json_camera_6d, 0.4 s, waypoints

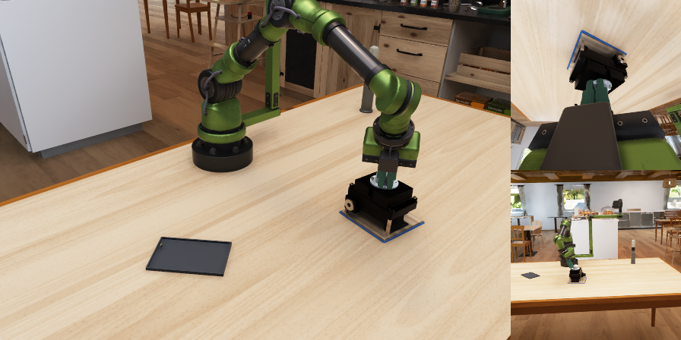R 262 18 864, 15 63 77, -95 -13 29, 6. Camera 553, 0 -88 -48
{"arm": {"position": [0.262, 0.018, 0.864], "rotation": [-0.280, 0.769, -0.574, -0.949, -0.131, 0.287], "gripper": 0.006}}

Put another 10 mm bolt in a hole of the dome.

{"arm": {"position": [0.263, 0.020, 0.866], "rotation": [-0.277, 0.771, -0.574, -0.949, -0.126, 0.288], "gripper": 0.004}}
